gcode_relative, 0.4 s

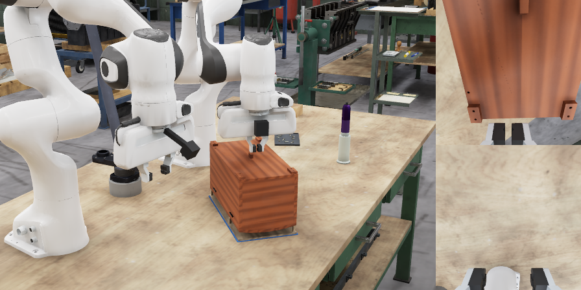R 440 -460 300, 0 0 -100, -17 -99 0, 42. L 477 -59 239, 0 0 -100, 76 66 0, 6. Camera 1131 -1455 757, -46 83 -32, 88 48 -1

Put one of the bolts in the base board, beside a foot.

T1 G91 G1 X0.0 Y0.1 Z0.0
T2 G91 G1 X7.8 Y91.3 Z-0.2 A0.1 B-0.5 C-2.4 S8.0
